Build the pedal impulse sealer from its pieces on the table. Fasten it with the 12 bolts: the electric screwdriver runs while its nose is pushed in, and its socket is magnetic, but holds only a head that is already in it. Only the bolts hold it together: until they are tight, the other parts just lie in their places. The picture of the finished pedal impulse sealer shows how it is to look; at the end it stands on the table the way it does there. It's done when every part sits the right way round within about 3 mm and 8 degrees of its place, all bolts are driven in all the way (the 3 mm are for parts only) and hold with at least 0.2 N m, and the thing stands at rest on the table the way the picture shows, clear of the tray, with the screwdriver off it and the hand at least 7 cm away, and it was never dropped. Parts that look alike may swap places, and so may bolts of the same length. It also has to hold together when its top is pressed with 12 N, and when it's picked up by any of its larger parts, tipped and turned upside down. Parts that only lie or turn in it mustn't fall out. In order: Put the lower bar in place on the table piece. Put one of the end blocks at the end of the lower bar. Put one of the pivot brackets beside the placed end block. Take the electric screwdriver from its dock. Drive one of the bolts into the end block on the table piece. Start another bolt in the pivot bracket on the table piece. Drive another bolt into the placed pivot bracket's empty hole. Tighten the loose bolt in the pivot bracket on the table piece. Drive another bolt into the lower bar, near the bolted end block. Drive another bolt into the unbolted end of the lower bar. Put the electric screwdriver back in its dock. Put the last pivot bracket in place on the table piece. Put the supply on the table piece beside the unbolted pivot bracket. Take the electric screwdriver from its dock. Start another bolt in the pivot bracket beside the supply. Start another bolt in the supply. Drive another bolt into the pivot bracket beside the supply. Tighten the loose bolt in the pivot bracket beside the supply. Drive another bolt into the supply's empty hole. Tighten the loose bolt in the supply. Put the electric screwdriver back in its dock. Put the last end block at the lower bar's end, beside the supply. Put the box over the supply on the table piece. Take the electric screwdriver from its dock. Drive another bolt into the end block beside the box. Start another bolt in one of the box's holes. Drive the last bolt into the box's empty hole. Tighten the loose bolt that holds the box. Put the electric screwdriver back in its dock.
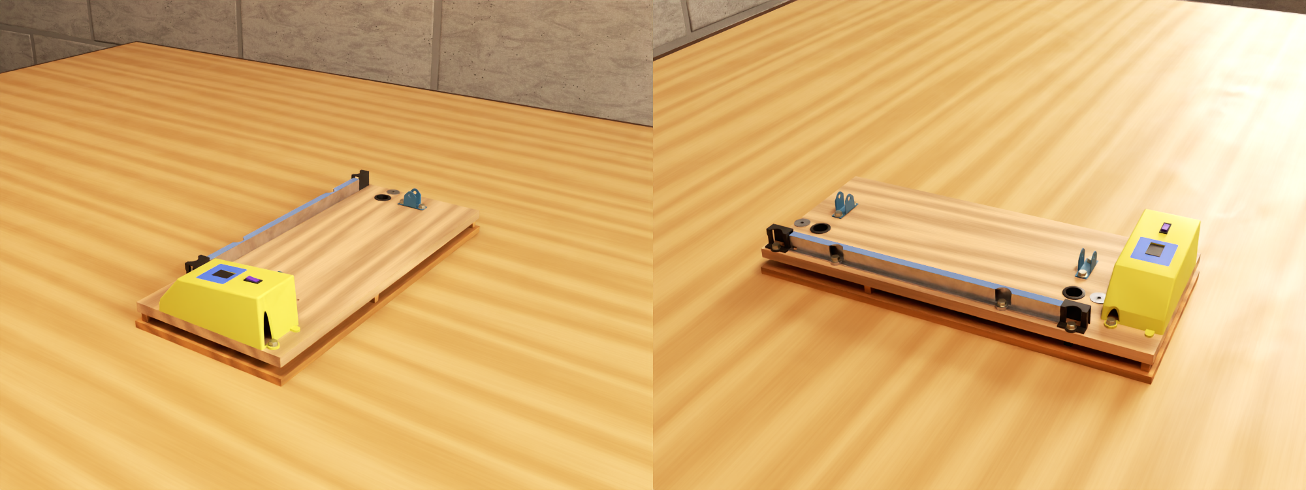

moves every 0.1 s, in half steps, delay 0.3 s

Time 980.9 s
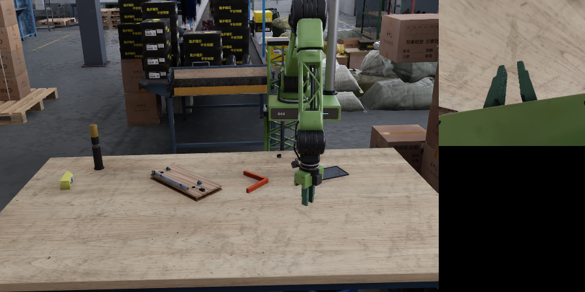C521 R576701603499600500573501569022e580539664

B500492508
hold
B500498501
B500496503
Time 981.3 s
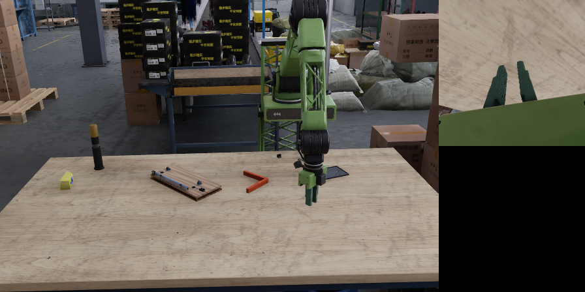C521 R579701602499600500570501571022e580539664

B501492507
B501488511
B500484514
B500480517
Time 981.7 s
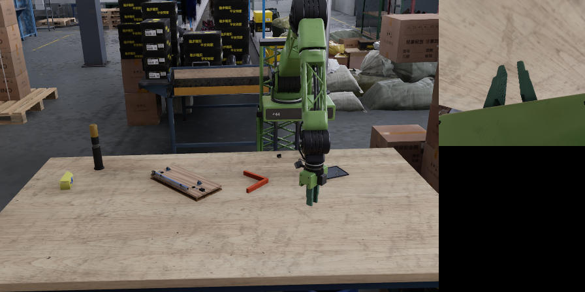C521 R579701602499600500569501572022e580539663

B501476520
B500472524
B499468527
B499464530
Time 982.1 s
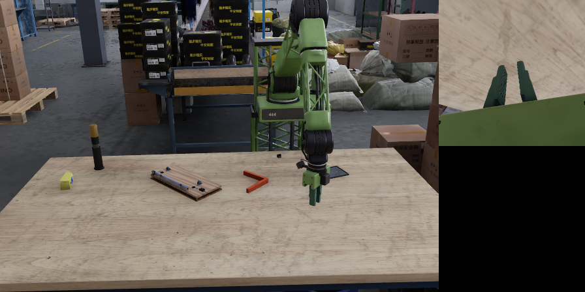C521 R583701602499600500565501576022e580539663

B498460533
B497456536
B495452538
B493449540
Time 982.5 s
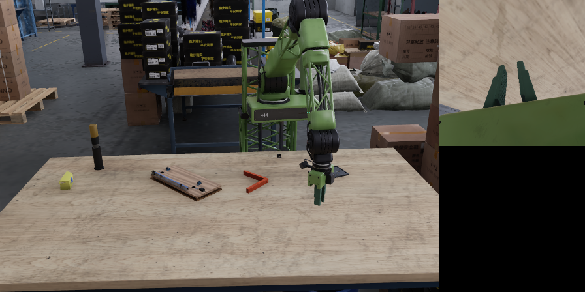C521 R587701604499600500557501582022e579539665

B491446543
B489443545
B486440547
B483438549
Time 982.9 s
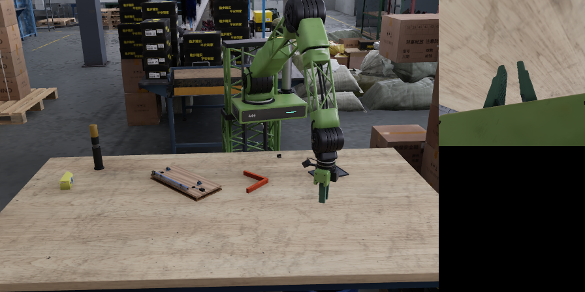C521 R592701610499600500546501589022e576539668

B480436550
B477435551
B474434552
B471434553
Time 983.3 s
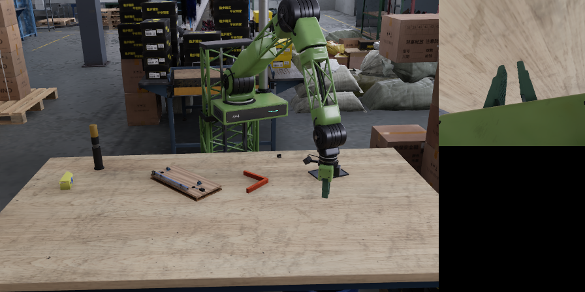C521 R595701619499600500534501594022e571539676

B468435553
B465436554
B462437554
B459439554
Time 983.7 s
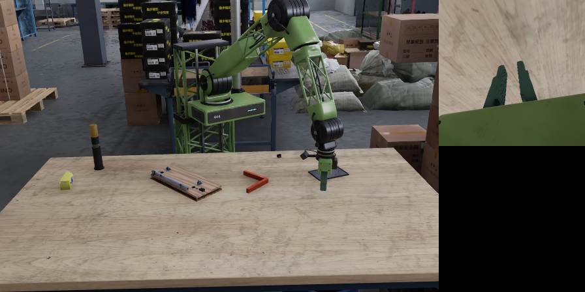C521 R595701639499600499517501599022e562539688

B457441553
B456444552
B455447552
B454451551
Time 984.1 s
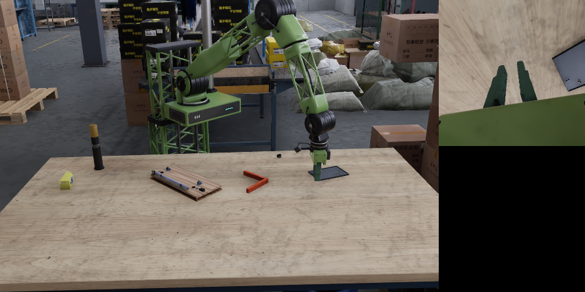C521 R593701659499600499502501600022e552539704

B454454550
B455458548
B455462546
B456465544
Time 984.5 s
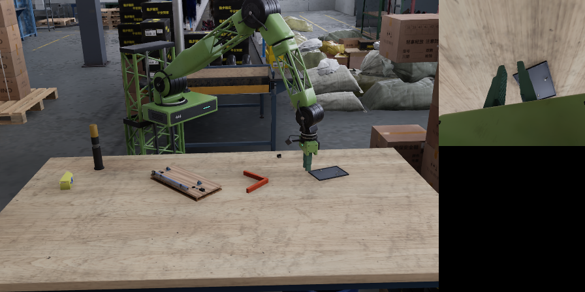C521 R586701687499600499484501599022e539539723

B457469542
B459473540
B462475537
B464478534
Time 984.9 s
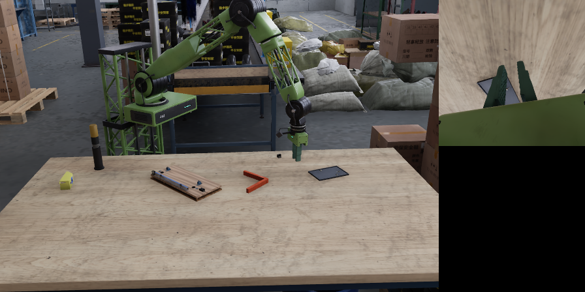C521 R580701709499600499473501596022e527539741

B467482532
B470485530
B474487526
B477489522
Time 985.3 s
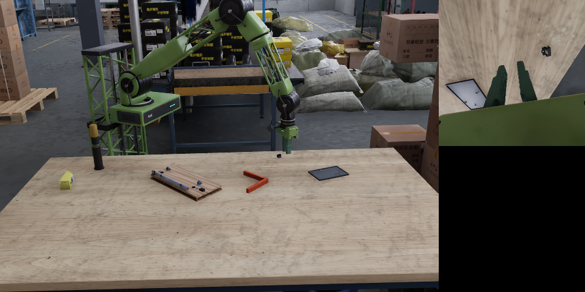C521 R573701730499600499463501593022e517539756

B480491519
B483493516
B487495513
B492496509
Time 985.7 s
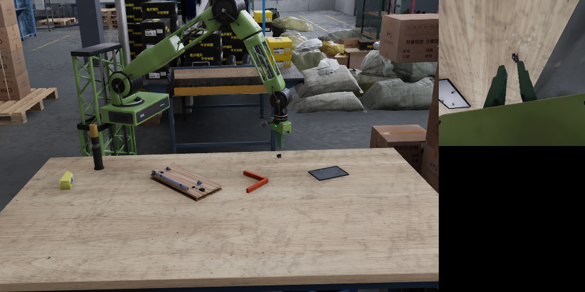C521 R567701746499600499455501589022e510539767

B497499506
hold
hold
hold
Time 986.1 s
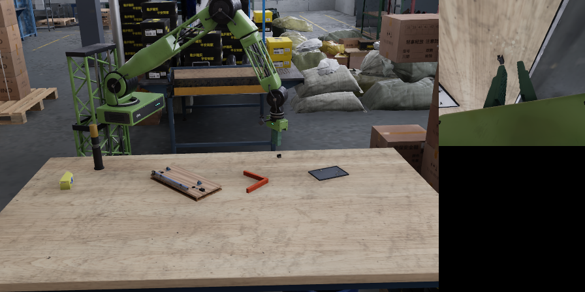C521 R565701751499600499453501588022e508539772

hold
hold
hold
hold
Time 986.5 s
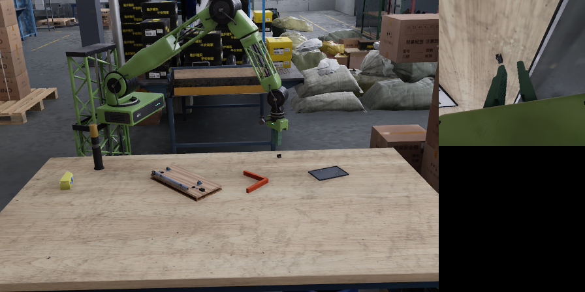C521 R566701752499600499453501588022e508539772

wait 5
R502504494
R504512483500502500500
R507522476500504500500
R506530473500504500500
R506532477
R505528486
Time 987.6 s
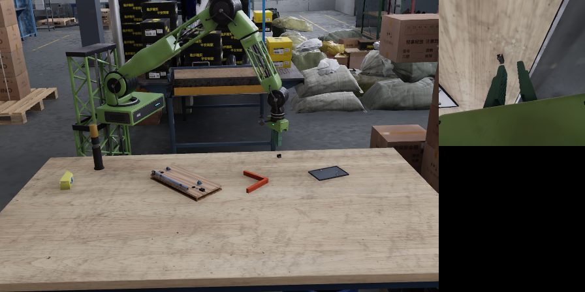C521 R566703749499600499454501589022e509541769

R501518496
hold
hold
hold
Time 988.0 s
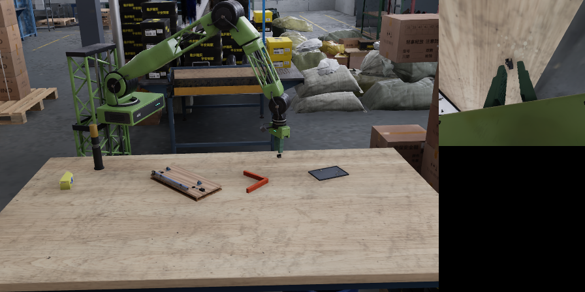C521 R567709745499600499455501589022e511547766

hold
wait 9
R500500500500502500500
R504504501500504500500
R507506500500504500500
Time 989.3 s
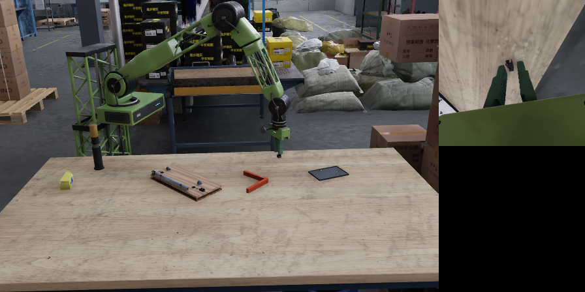C521 R567709745499600499455501589022e511547766

R508508498500506500500
R506508499
R502512501
R499512502
